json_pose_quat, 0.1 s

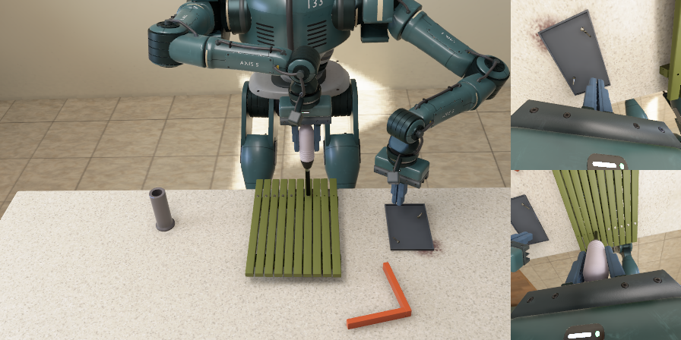R 411 45 194, 0 0 -100, 3 -100 0, 34. L 444 255 61, 0 0 -100, -52 -86 0, 2. Base. Camera 1444 103 988, -76 -13 -64, -10 99 -9
{"right": {"position": [0.411, 0.045, 0.194], "rotation": [0.001, 1.000, 0.016, 0.000], "gripper": 0.034}, "left": {"position": [0.444, 0.255, 0.061], "rotation": [0.000, -0.963, 0.268, 0.002], "gripper": 0.002}, "base": [0.000, 0.000, 0.000]}

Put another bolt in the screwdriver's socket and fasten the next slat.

{"right": {"position": [0.411, 0.045, 0.190], "rotation": [0.000, 1.000, 0.016, 0.003], "gripper": 0.000}, "left": {"position": [0.444, 0.255, 0.060], "rotation": [0.000, -0.964, 0.268, 0.003], "gripper": 0.000}}
